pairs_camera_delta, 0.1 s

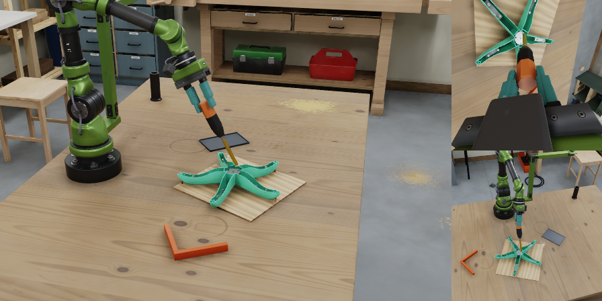R -57 -126 1560, 41 90 16, 86 -33 -39, 31. Camera 809, -1 -90 -44

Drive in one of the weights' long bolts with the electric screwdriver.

position x=+22 y=-17 z=-12 rotation rx=+3.0 ry=-1.6 rz=+2.2 grip=-10
